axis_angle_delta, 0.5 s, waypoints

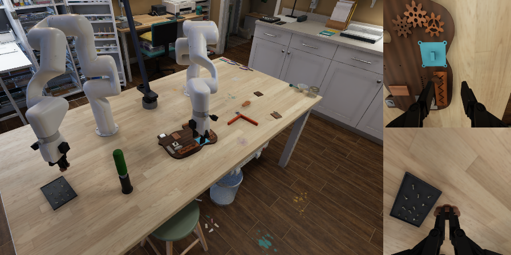R 249 -608 84, 0 -1 -100, -61 79 -1, 7. L 512 -35 87, 0 0 -100, 99 -11 0, 51. Camera 1099 -630 826, -57 53 -63, 66 75 2

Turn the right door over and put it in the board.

right position: 10.5 13.6 -0.1; rotation: 0.01 0.00 1.00 34.8; gripper: 0.0
left position: 5.7 15.8 0.4; rotation: -0.24 0.28 -0.93 1.7; gripper: 7.0
